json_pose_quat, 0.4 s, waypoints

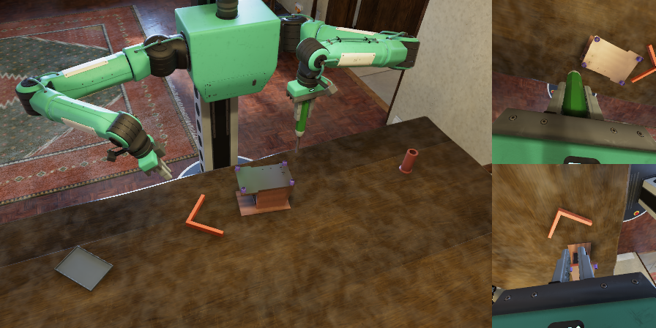R 455 -335 225, 4 42 -90, -100 9 0, 14. L 456 105 334, -1 0 -100, 7 -100 0, 29. Camera 1303 -425 1096, -65 27 -71, 36 93 2
{"right": {"position": [0.455, -0.335, 0.225], "rotation": [0.161, -0.659, 0.720, 0.147], "gripper": 0.014}, "left": {"position": [0.456, 0.105, 0.334], "rotation": [0.002, 0.999, 0.036, -0.003], "gripper": 0.029}}

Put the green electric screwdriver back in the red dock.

{"right": {"position": [0.455, -0.335, 0.224]}, "left": {"position": [0.481, 0.269, 0.329], "rotation": [0.000, 0.994, 0.107, -0.002], "gripper": 0.001}}
